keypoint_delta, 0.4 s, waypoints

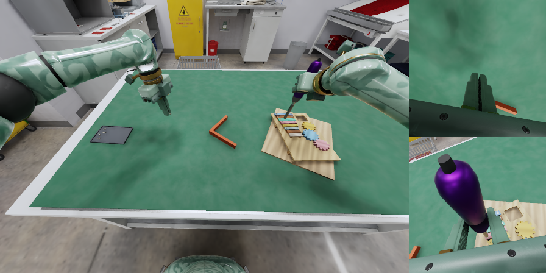R 343 262 439, 16 63 76, 98 0 -20, 31. L -146 338 412, 16 99 -7, 41 0 91, 2. Base. Head 0 50. Camera 455, 0 76 65, 100 0 0

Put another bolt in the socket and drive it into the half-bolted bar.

R466477492526511484466516492 L500500500498500495502500504 B500500500
